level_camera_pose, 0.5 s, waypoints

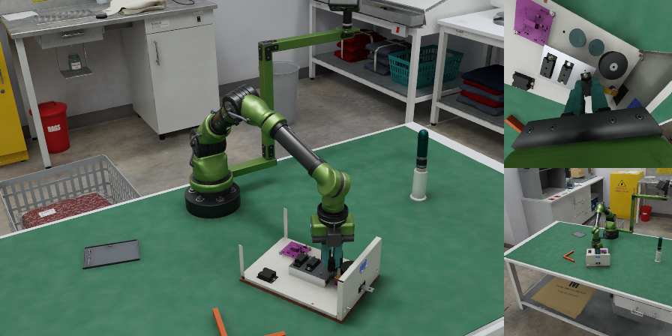R 154 828 1109, 0 100 8, 100 0 0, 17. Camera 905, -2 46 89, 100 4 0
R538707527500600508600500500017

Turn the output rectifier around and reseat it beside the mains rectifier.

R538705527500600508598499520014
